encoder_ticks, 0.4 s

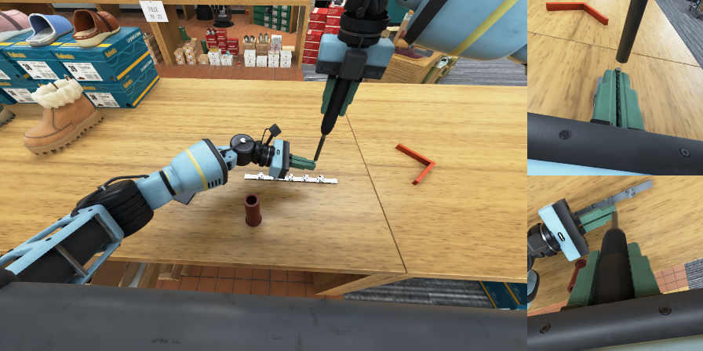R joints 134 25 -85 80 -78 103 67, 559 -129 1038, -2 1 -100, -17 -99 -1, 27. L joints 88 14 -72 68 -45 43 -83, 559 -119 849, -5 -98 -20, -100 5 0, 2. Torso joints 365. Base. Camera 203 4 1258, 60 3 -80, 5 -100 0
3571,2332,1082,2961,1160,3222,2809,27,3045,2206,1230,2826,1532,2534,1106,2,365,0,0,2048

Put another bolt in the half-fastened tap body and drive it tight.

3557,2341,1078,2978,1151,3209,2814,0,3045,2206,1230,2827,1531,2533,1106,0,365,0,0,2048
